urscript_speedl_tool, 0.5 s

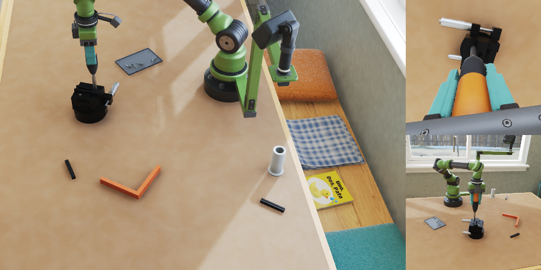R -296 1126 1474, 1 100 0, 14 0 -99, 36. Camera 1354, 3 70 71, 100 -4 0

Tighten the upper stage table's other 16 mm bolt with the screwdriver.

speedl(in_tool([0.001, 0.001, 0.001, 0.00, 0.00, 0.00]), a=5)
rq_move(255)
